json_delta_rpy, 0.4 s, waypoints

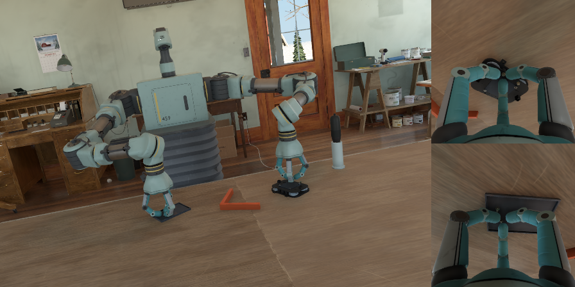R 498 -95 766, 0 0 -100, -6 100 0, 13, tips 0 -14 132, 12 7 133, -13 8 132. L 460 362 783, 0 0 -100, -9 100 0, 12, tips 0 14 133, 12 -7 133, -12 -7 132. Base. Camera 1581 8 1247, -97 9 -24, 13 98 -15

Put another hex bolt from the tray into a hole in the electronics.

{"right": {"position": {"x": 9.1, "y": 5.4, "z": 18.6}, "rotation": {"roll": 2.9, "pitch": -4.3, "yaw": 0.7}, "thumb": {"thumb_x": 0.0, "thumb_y": -0.1, "thumb_z": 0.0}, "index": {"index_x": -0.6, "index_y": -0.3, "index_z": 0.0}, "middle": {"middle_x": 0.1, "middle_y": -0.5, "middle_z": 1.1}}, "left": {"position": {"x": 0.0, "y": -0.2, "z": 0.1}, "thumb": {"thumb_x": 0.0, "thumb_y": -0.3, "thumb_z": 0.3}, "index": {"index_x": -0.7, "index_y": 0.6, "index_z": -0.7}, "middle": {"middle_x": 0.0, "middle_y": 0.4, "middle_z": 0.2}}, "base": {"forward": 0.1, "left": 0.0, "turn_left": 0.0}}
